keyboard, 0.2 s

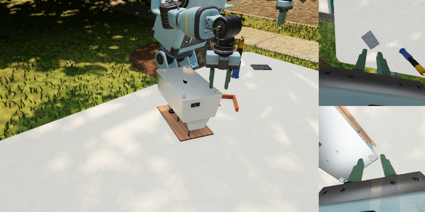R 222 402 843, 0 100 0, 99 0 -11, 43. L 711 324 1535, -1 100 0, -74 -1 -67, 25. Base. Camera 620, 1 51 86, 100 -1 0

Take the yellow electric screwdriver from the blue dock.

R> d11 r18 w24 e8 z13
